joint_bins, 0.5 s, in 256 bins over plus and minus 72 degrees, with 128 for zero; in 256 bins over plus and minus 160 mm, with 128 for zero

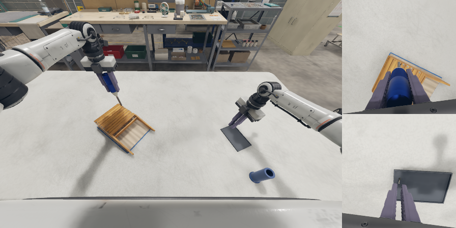R joints 54 50 -62 70 -99 82 88, 502 -356 38, -5 19 -98, -96 -28 0, 10. L joints 88 29 -85 45 -94 91 15, 626 312 200, 0 0 -100, -1 -100 0, 37. Torso joints 398. Base. Head 0 52. Camera 146 0 600, 62 0 -79, 0 -100 0

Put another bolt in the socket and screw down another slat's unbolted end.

128 128 128 128 128 128 128 20 128 129 128 132 128 128 130 0 128 128 128 128 128 128
